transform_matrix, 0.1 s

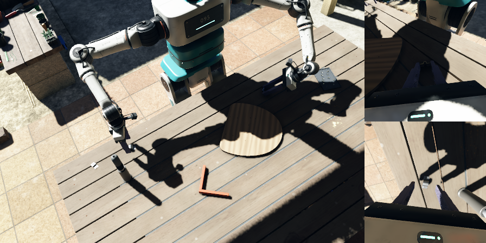R 243 -550 43, 1 0 -100, 92 -39 1, 71. L 358 220 19, -48 -56 -67, -76 65 0, 36. Base. Camera 1113 -584 1287, -54 21 -81, 51 85 -12
right matrix: 0.394 0.919 0.009 0.243 0.919 -0.394 0.002 -0.550 0.006 0.007 -1.000 0.043; gripper: 0.071
left matrix: -0.434 -0.761 -0.483 0.358 -0.509 0.649 -0.565 0.220 0.743 0.001 -0.669 0.019; gripper: 0.036
base: 0.000 0.000 0.000

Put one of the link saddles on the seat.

right matrix: 0.392 0.920 0.009 0.243 0.920 -0.392 0.002 -0.550 0.005 0.007 -1.000 0.043
left matrix: -0.438 -0.761 -0.479 0.359 -0.514 0.649 -0.561 0.220 0.737 0.000 -0.676 0.025; gripper: 0.053
